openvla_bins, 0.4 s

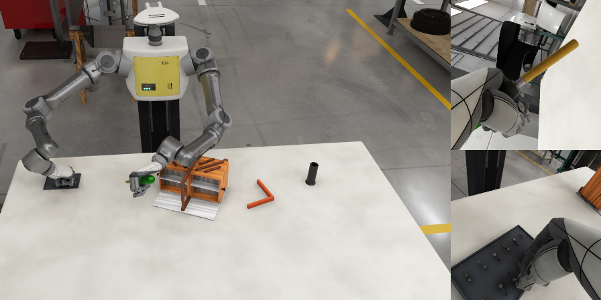R -712 152 1942, -22 68 70, 87 -18 45, 0, tips 19 45 123, 19 57 124, 7 47 74, -11 44 66. L -324 183 1643, -7 99 -11, 85 11 52, 0, tips 22 -64 115, 21 -41 73, 6 -40 73, -10 -36 67. Base. Camera 1333, 5 -80 -60

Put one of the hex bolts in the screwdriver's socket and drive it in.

154 122 111 137 167 180 0 128 128 128 128 128 128 128 128 128 128 128 129 128 128 128 128 128 128 0 128 128 128 128 128 128 128 128 128 128 128 128 128 128 128
